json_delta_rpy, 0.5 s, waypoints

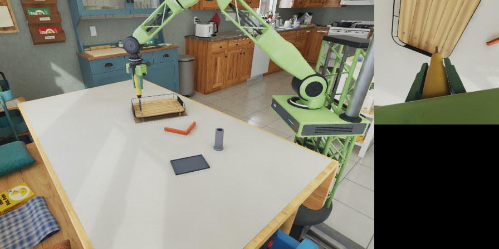R 961 -145 182, 0 -1 -100, -81 59 -1, 34. Base. Camera 730 1107 600, -3 -88 -47, -100 4 -1

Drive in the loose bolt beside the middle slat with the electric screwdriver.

{"arm": {"position": {"x": 0.0, "y": -0.1, "z": -5.7}, "rotation": {"roll": 0.0, "pitch": 0.0, "yaw": -0.1}, "grip": 0.00}}
